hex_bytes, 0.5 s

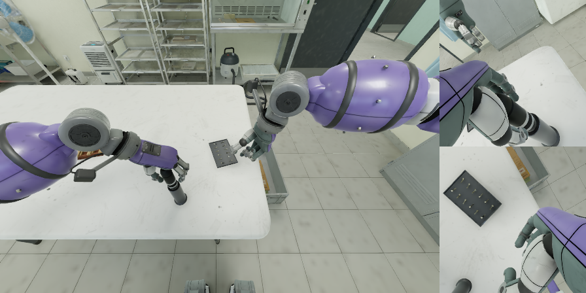R 50 358 264, -71 66 -26, 56 74 36, 22, tips 17 21 106, 17 72 107, 7 44 74, -10 40 66. L -144 386 205, 0 100 0, -99 0 -16, 42, tips 15 -18 125, 24 -75 125, 6 -76 125, -10 -40 66. Base. Head 0 50. Camera 1308, 0 77 64, 100 0 0

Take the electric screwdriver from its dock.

800800800800800800C46800800800800800800800800800800800800800800800800800800B7E8027B28018008528007FF866800800800800800800800800800
